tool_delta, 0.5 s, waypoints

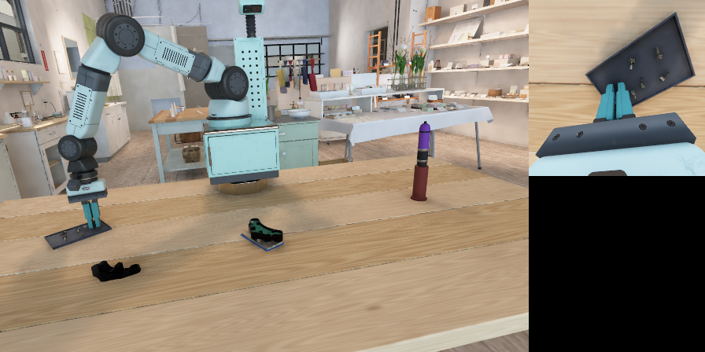R -518 375 848, 4 99 -10, -92 0 -39, 7. Camera 392, -2 29 96, 100 6 0

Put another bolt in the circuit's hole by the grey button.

R501500498500500500497
